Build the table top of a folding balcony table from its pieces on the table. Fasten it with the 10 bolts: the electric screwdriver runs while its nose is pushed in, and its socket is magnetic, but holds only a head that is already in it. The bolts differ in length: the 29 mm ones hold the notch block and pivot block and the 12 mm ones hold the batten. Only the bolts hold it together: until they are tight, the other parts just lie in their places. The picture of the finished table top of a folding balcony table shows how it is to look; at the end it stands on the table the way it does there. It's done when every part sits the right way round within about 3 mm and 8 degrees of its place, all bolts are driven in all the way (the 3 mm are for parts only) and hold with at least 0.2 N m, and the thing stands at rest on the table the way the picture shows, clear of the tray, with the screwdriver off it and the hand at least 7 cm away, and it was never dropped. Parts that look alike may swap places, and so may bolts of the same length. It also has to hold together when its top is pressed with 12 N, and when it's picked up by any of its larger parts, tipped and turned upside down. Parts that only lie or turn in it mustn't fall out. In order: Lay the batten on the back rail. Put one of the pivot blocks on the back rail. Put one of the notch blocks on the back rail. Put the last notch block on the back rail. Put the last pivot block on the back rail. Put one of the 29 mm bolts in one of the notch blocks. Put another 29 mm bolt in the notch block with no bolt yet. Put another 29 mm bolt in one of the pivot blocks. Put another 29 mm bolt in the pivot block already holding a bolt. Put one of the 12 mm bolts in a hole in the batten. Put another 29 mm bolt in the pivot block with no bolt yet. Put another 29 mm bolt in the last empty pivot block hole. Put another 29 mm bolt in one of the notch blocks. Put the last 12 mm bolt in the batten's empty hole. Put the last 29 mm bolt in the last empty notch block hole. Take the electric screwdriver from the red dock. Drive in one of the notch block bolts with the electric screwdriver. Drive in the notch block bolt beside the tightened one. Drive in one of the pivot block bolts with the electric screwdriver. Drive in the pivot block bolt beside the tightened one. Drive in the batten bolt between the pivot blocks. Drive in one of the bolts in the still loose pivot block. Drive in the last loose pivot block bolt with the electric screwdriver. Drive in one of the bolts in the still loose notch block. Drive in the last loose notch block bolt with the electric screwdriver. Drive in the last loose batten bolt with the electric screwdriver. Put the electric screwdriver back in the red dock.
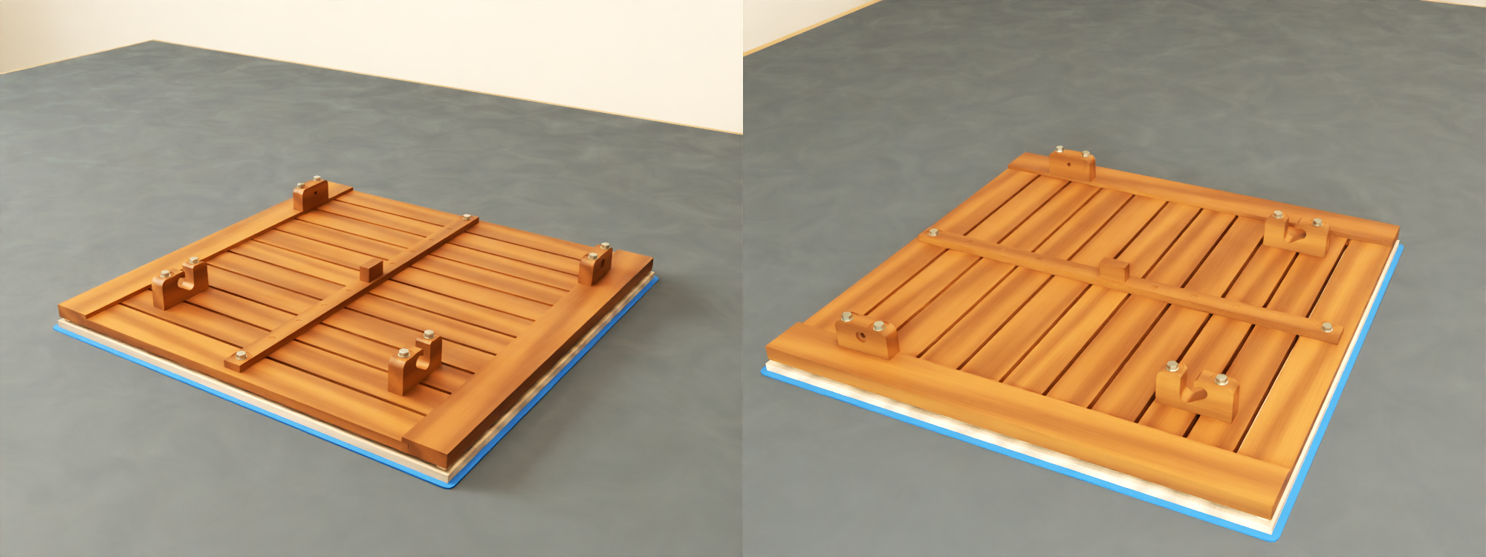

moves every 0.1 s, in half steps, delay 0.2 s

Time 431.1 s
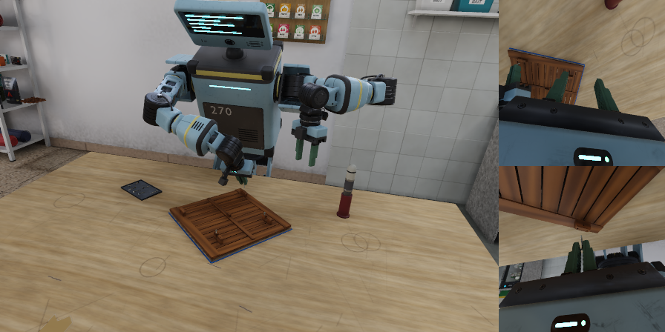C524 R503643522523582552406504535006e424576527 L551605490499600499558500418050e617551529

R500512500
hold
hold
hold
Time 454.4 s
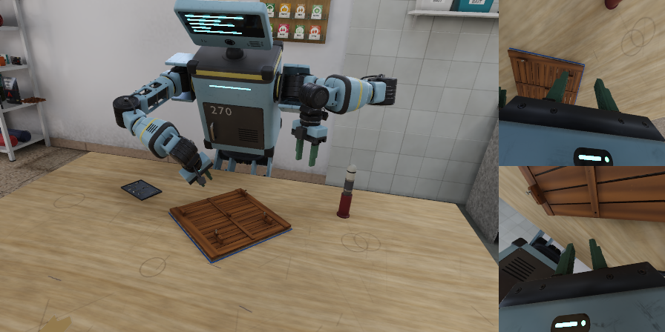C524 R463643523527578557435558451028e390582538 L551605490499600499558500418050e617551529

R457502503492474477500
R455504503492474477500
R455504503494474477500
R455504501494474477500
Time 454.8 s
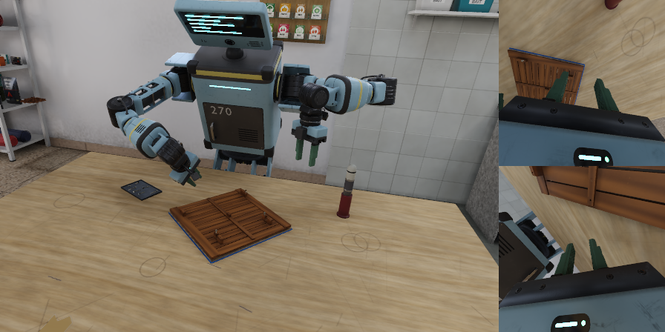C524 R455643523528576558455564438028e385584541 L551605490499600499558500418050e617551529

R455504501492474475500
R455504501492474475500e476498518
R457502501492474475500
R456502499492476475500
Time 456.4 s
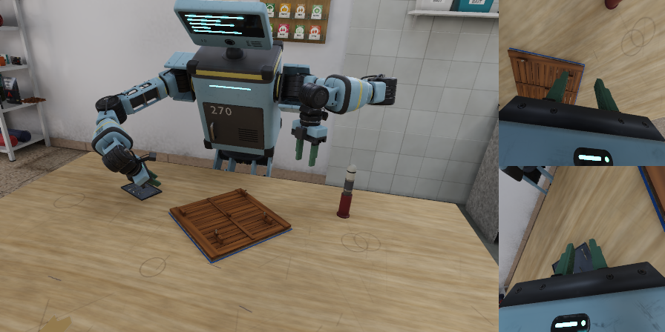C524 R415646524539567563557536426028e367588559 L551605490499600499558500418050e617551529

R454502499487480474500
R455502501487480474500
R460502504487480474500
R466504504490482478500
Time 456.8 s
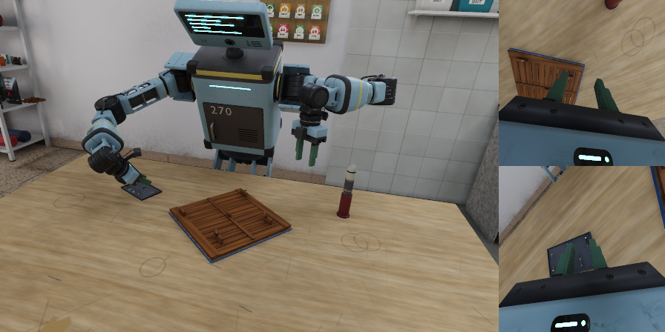C524 R406646524542565563572519433028e366588561 L551605490499600499558500418050e617551529

R472510503491486482500
R480514501495490487500
R490516501499494494500
R498514500
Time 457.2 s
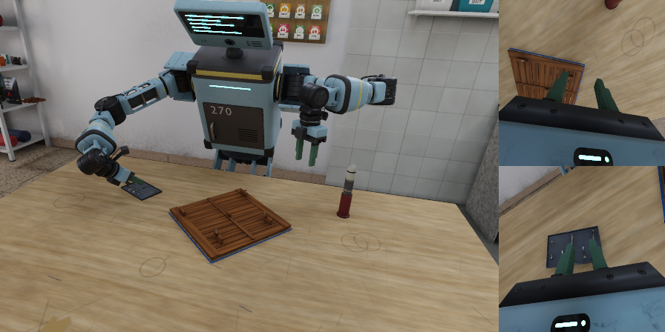C524 R399648525545563564581501442028e365589563 L551605490499600499558500418050e617551529

R500508500
hold
hold
hold
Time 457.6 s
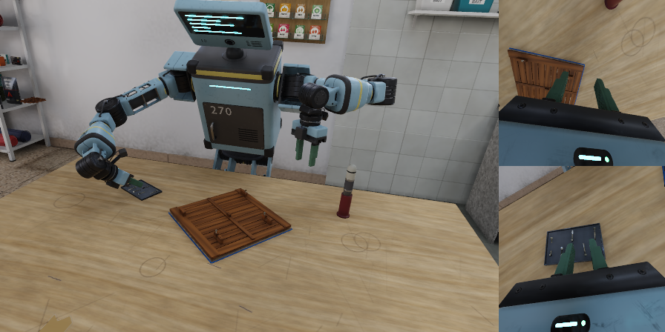C524 R398650525544562564582500443028e366591562 L551605490499600499558500418050e617551529

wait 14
R500500500500500500493
R500510500
R500522500500500500488
R500534502
R500540502
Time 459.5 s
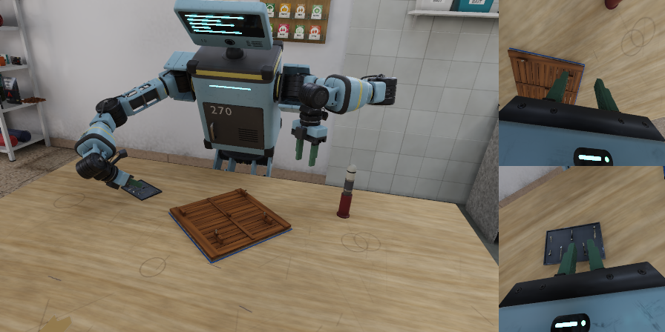C524 R398652525544562564582500443012e366592562 L551605490499600499558500418050e617551529

R500536502
R498526500
R498516500
R500506500498498500503
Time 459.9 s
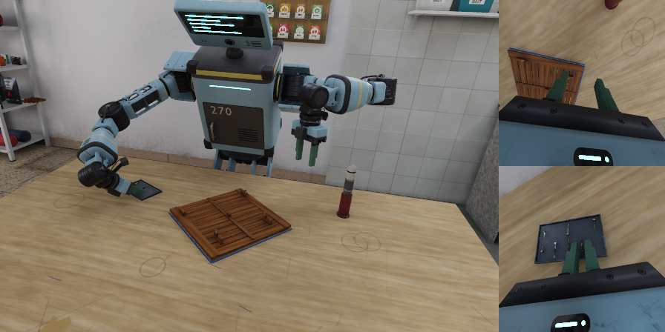C524 R398659525545562564582500443012e369594561 L551605490499600499558500418050e617551529

hold
R500500500500500500485
hold
hold
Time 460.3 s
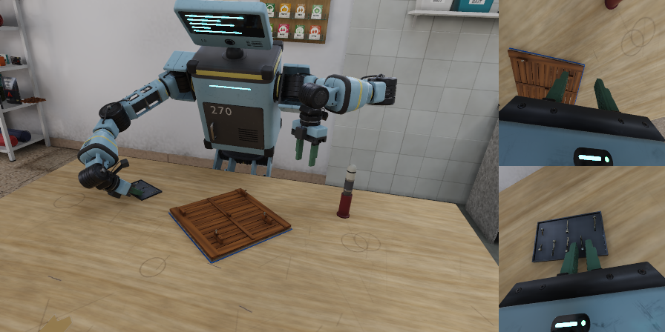C524 R398660525544563564583500444008e369595561 L551605490499600499558500418050e617551529

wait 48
R500494500
R498482499e492484500
R506472499496496501500
R525474502489490505500
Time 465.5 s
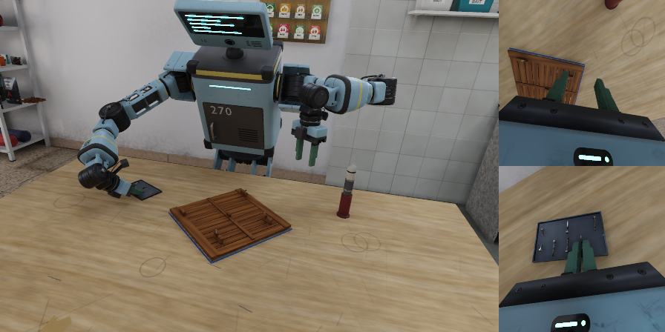C524 R398660525544563564582500443006e368594561 L551605490499600499558500418050e617551529

R545484505482484509500
R553492505478480512500
R559496504476478510500
R561494503474476511500
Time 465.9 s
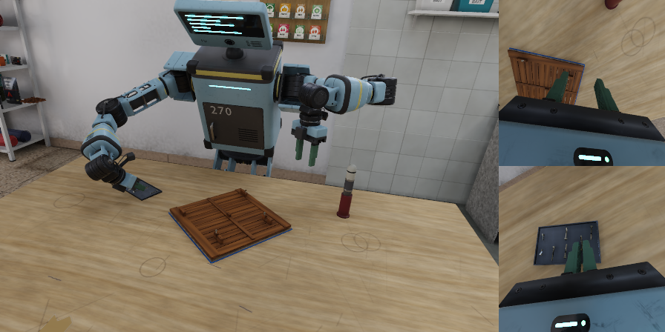C524 R403655526537569562586499449006e366591562 L551605490499600499558500418050e617551529

R561492503474476511500
R563492503475478508500
R563494503475478508500
R563496503473478507500
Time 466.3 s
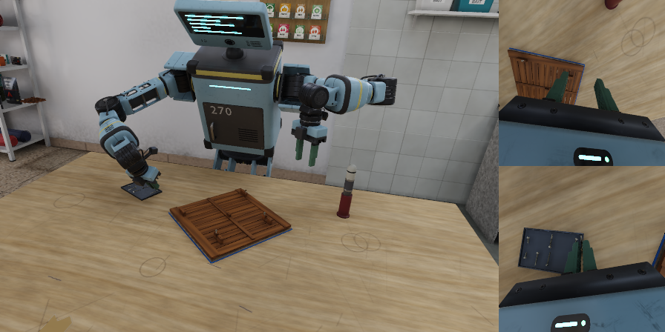C524 R418654527518584551595499468006e366589560 L551605490499600499558500418050e617551529

R563496503472478505500
R561494503472478505500
R563492503472478503500
R563490503474476502500
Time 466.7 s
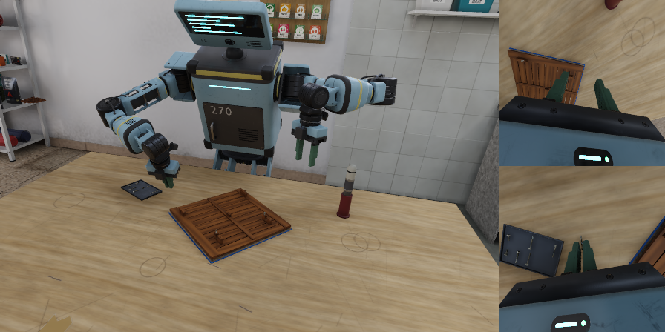C524 R432653527506594535599499485006e370589556 L551605490499600499558500418050e617551529

R566490500473476501500e529496468
R568490499473478499500
R568492501473478499500
R569492503472478497500
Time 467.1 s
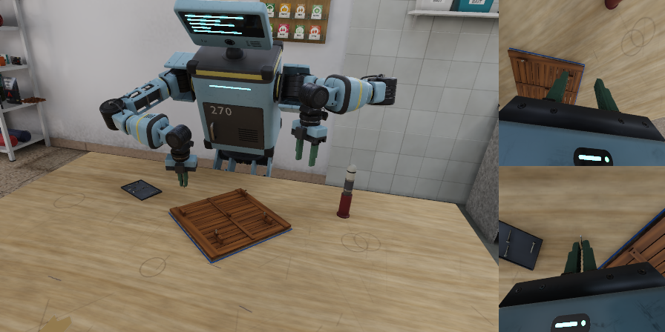C524 R446651527500599515600499503006e376589550 L551605490499600499558500418050e617551529

R568492501472478497500
R566492500472476495500
R565490498474476494500
R565490498473478492500
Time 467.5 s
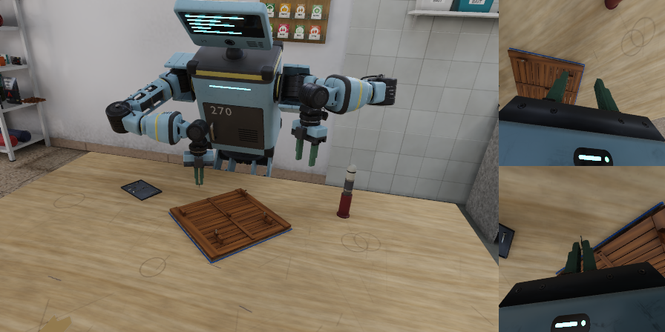C524 R461649527502600494598500520006e385590543 L551605490499600499558500418050e617551529

R566490500473478490500
R569488503475478490500
R571486503475478490500
R570486499474476488500
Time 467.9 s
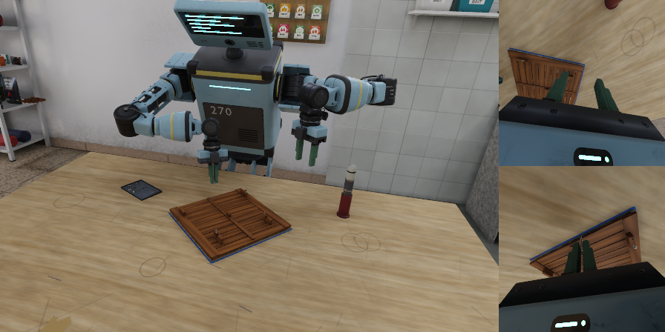C524 R476646527510596475593500537006e394592539 L551605490499600499558500418050e617551529

R568486499476476487500
R566486502476478487500
R559494504479482489500
R547506505483484490500
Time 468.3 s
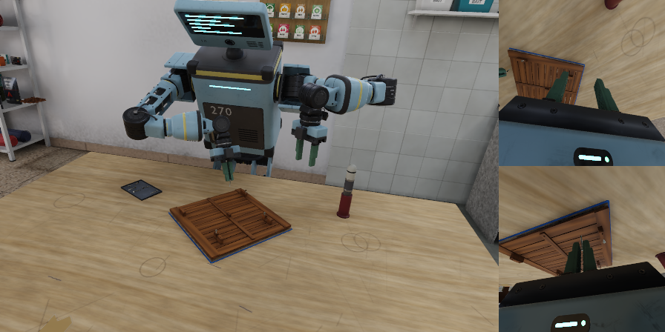C524 R491643527524589461585500552006e403593536 L551605490499600499558500418050e617551529

R530514505488490493500
R513516501495496497500
R502514500
R500508500
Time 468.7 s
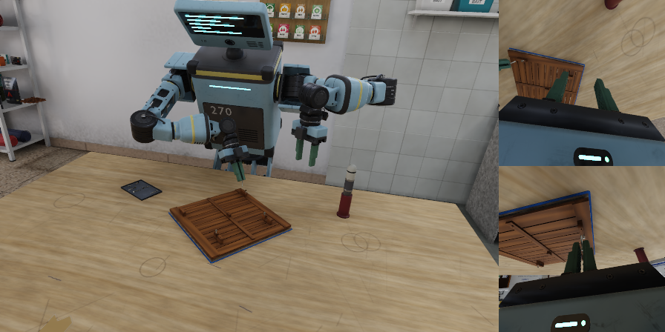C524 R500645528533582453580502560006e407596536 L551605490499600499558500418050e617551529

hold
R500500500
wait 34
R500502502
R499504504
R500504506
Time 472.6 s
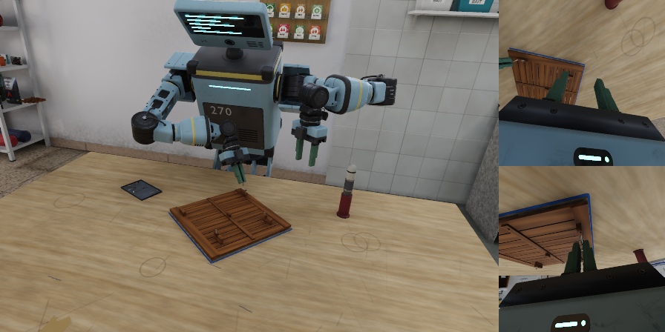C524 R500646528533582454580502560006e407597536 L551605490499600499558500418050e617551529

R499504504
hold
R498504500
hold
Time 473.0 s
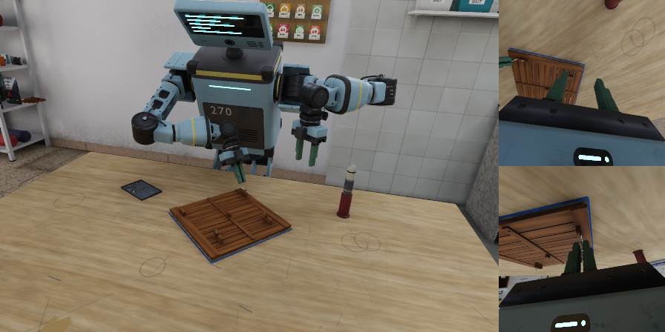C524 R500647529533582454580502560006e407597537 L551605490499600499558500418050e617551529

R500502498
hold
hold
R500502498
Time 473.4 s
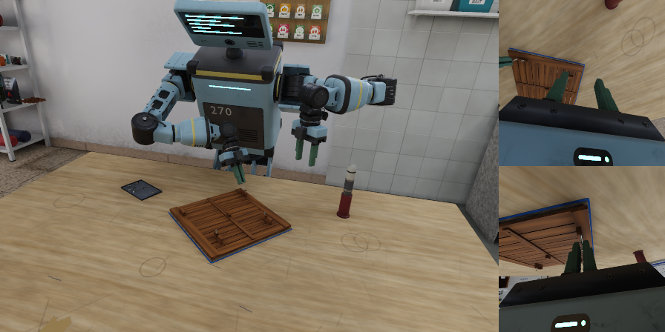C524 R500648529533582454580502560006e406597537 L551605490499600499558500418050e617551529

hold
R498502500
hold
R500504500
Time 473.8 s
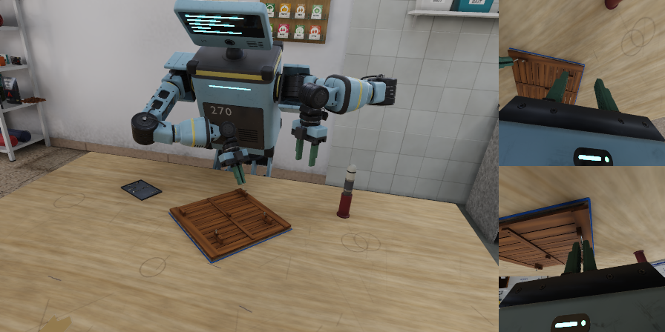C524 R499648529533582454580502560006e406597537 L551605490499600499558500418050e617551529

R500508500
R500508500
R500508500
R500508500
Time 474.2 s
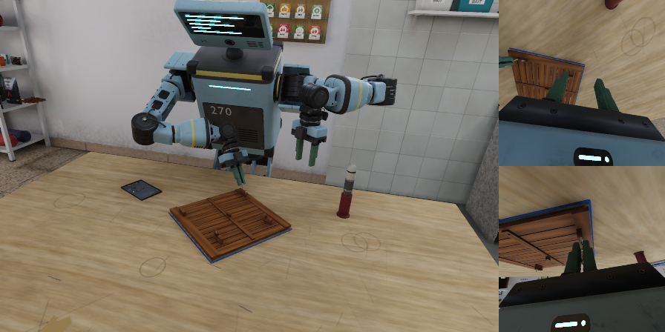C524 R499649529533582454580502560006e406598537 L551605490499600499558500418050e617551529

R500510498
R500510498
R498508500
R500506500
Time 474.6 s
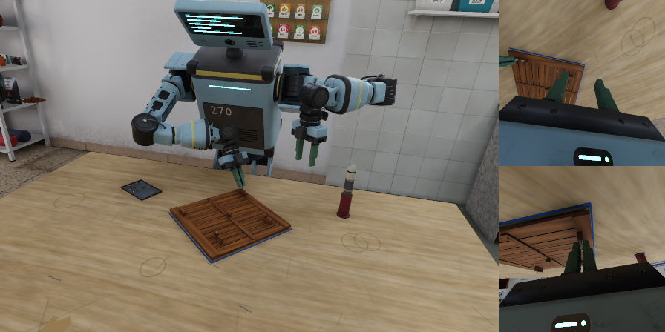C524 R499651528533582454580502560006e406599538 L551605490499600499558500418050e617551529

R500506500
hold
R500502502
R500502502
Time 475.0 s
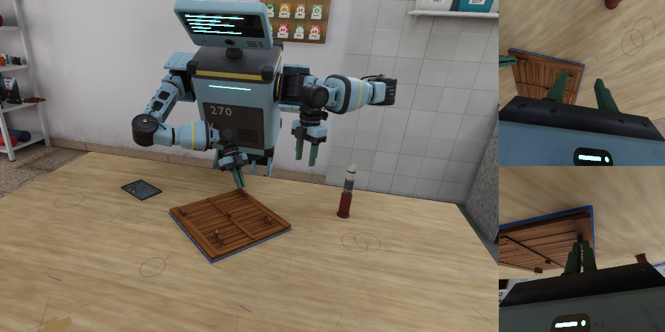C524 R499652529533582454580502560006e406599538 L551605490499600499558500418050e617551529

hold
R500502500
R502504500
hold
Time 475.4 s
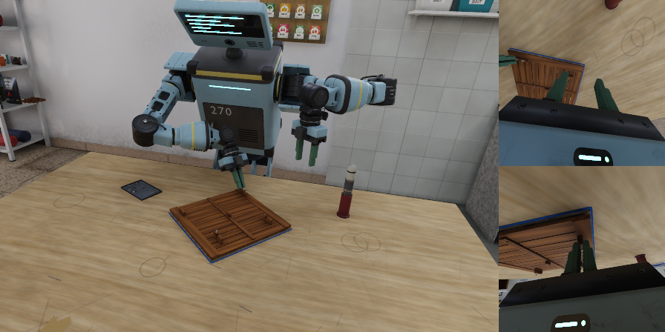C524 R499653529533582454580502560006e406600538 L551605490499600499558500418050e617551529

R500504500
hold
R500500500
hold
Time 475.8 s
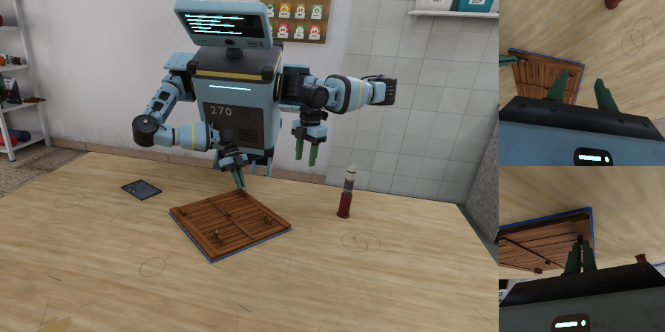C524 R500653529533582453580502560006e406600538 L551605490499600499558500418050e617551529

hold
hold
hold
hold
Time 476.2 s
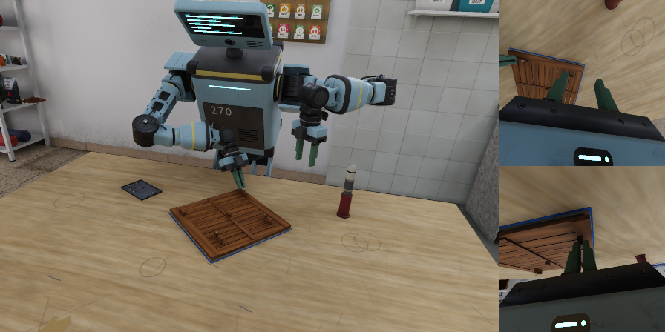C524 R500653529533582454580502560006e406600538 L551605490499600499558500418050e617551529

hold
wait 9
R500500500500500500514
R498500500500500500505
R498500500500500500507
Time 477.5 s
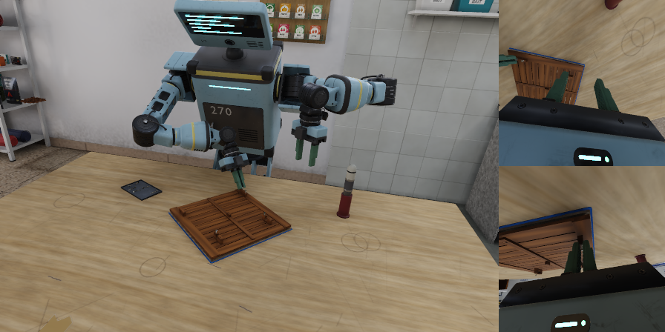C524 R500653529533582454580502560007e406600538 L551605490499600499558500418050e617551529

hold
hold
R500494500
R498484500500500500504
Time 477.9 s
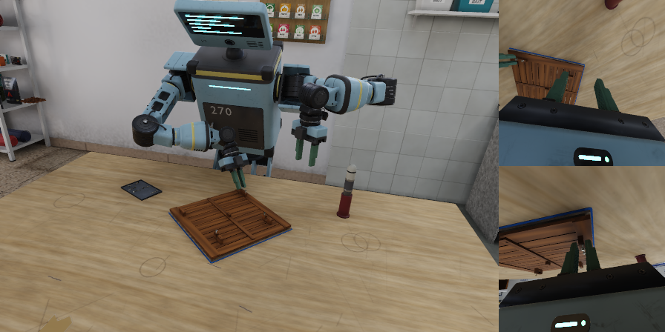C524 R499653529533582454580502560014e406600538 L551605490499600499558500418050e617551529

R497474503
R495466505500500500510
R495468505
R495478505
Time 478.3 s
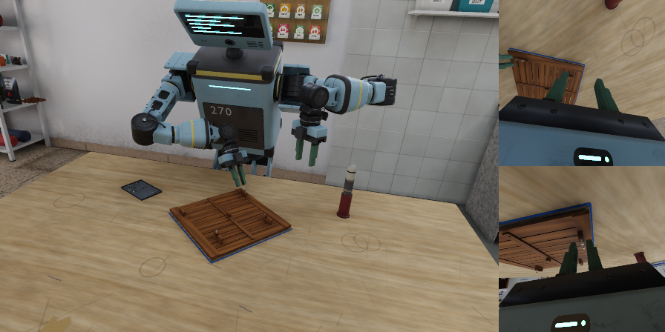C524 R499649529533582454580502560025e406598537 L551605490499600499558500418050e617551529

R497488503
hold
hold
hold
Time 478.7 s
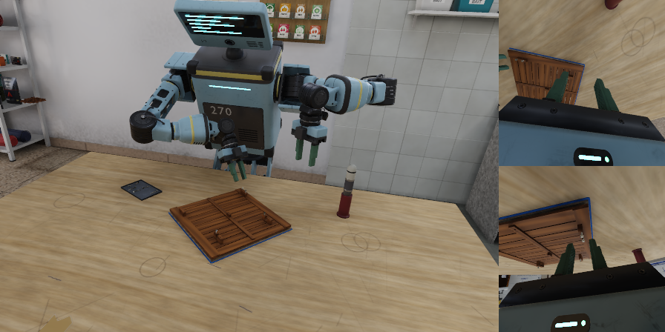C524 R498644530533582454580502560028e405596536 L551605490499600499558500418050e617551529

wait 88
R500498500
R498488499502500500500
R488480501505502497500
R466488504515508492500
R447500509522512490500
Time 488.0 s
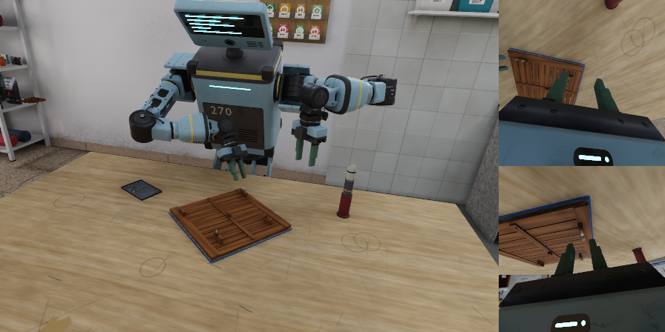C524 R497643530533582454580501560028e405595536 L551605490499600499558500418050e617551529

R435504510528514487500
R430504509529514484500
R427502506529514484500
R425504505532516486500
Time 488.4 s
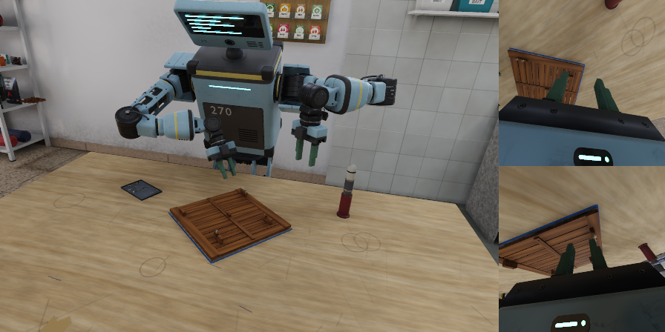C524 R483642532538587468585481550028e386593544 L551605490499600499558500418050e617551529

R425504504532516488500
R427506506532516490500
R429506505531516490500
R431506505531516492500
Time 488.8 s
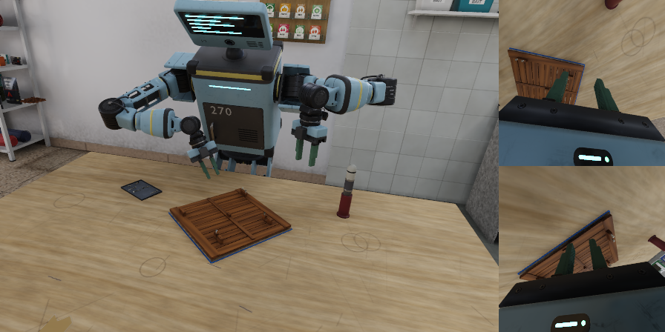C524 R469643533543588482587465535028e371589554 L551605490499600499558500418050e617551529

R429508504533516494500
R427508504533516494500
R425508504532514494500
R425508506532514496500
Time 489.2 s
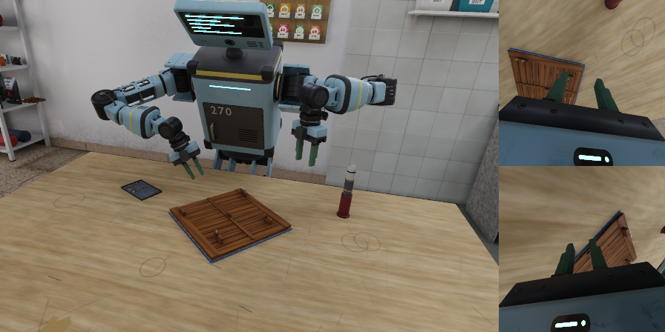C524 R453645534547588498588454514028e360584567 L551605490499600499558500418050e617551529

R428506508534516498500
R430502507535516499500
R432500507535514501500
R434500506533514502500e493486512
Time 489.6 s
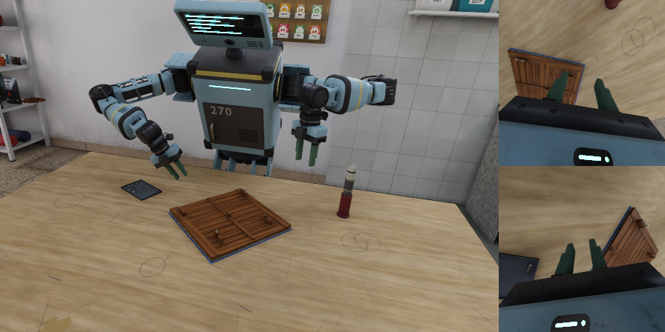C524 R435646536551585515586450488028e353580579 L551605490499600499558500418050e617551529

R431500505533514502500
R427502506534514504500
R427504506534512506500
R427504504534512506500
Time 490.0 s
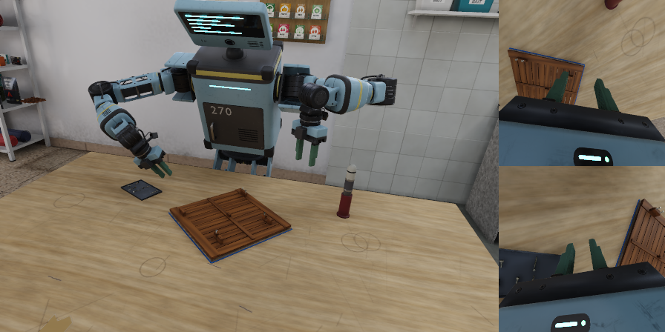C524 R422646537552580529585456469028e351578581 L551605490499600499558500418050e617551529

R427502506535512508500
R426502508535510508500
R428502508533510510500e504496484
R429502505533510510500
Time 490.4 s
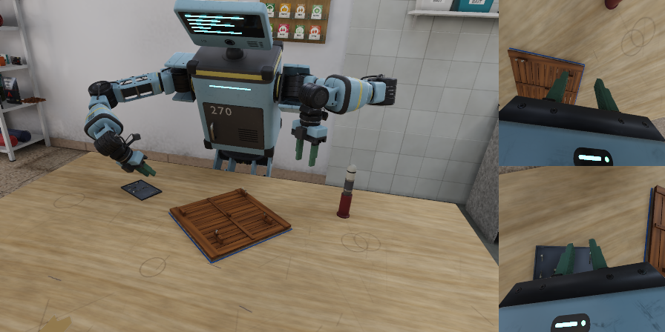C524 R404646539552572546582472450028e351578581 L551605490499600499558500418050e617551529

R431502503532510511500
R435502502532508511500
R445506502527506510500
R459514502518504508500
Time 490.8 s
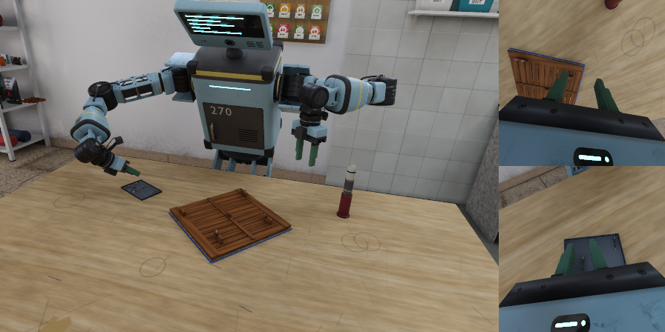C524 R390647540552564557579490440028e352578578 L551605490499600499558500418050e617551529

R478518501509502504500
R492518500
hold
R500504500
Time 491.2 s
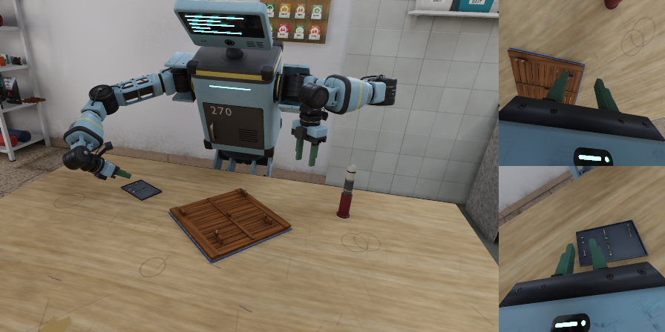C524 R383650540551558563578500437028e355581573 L551605490499600499558500418050e617551529

hold
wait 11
R500502500500500500492
R500512502
R500524506500502500485
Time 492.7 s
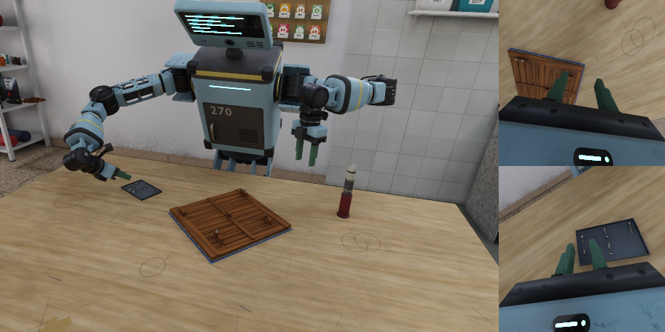C524 R383651540551559563578500437027e355582573 L551605490499600499558500418050e617551529

R500534506
R501536506
R502530501
R502520500
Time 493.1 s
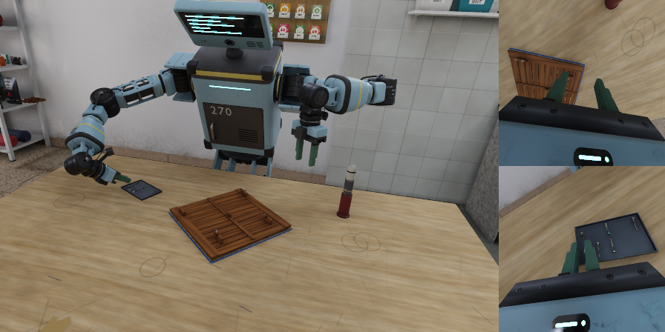C524 R383656541551558563577500437012e356584573 L551605490499600499558500418050e617551529

R501510498
R505502495500500500503e504496491
R507500494
R507500494
